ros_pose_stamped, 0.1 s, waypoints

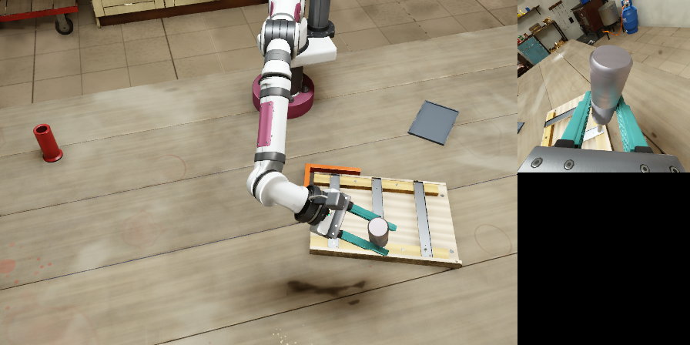R 594 8 905, 36 82 -45, 68 -56 -47, 36. Camera 1045 -352 1668, -65 18 -74, 26 97 0
pose: {position: {x: 0.5935, y: 0.0079, z: 0.9052}, orientation: {x: -0.813, y: -0.251, z: -0.346, w: 0.396}}
gripper: {position: 0.0358}

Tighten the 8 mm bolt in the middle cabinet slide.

pose: {position: {x: 0.5940, y: 0.0075, z: 0.9067}, orientation: {x: -0.810, y: -0.258, z: -0.350, w: 0.394}}
gripper: {position: 0.0000}
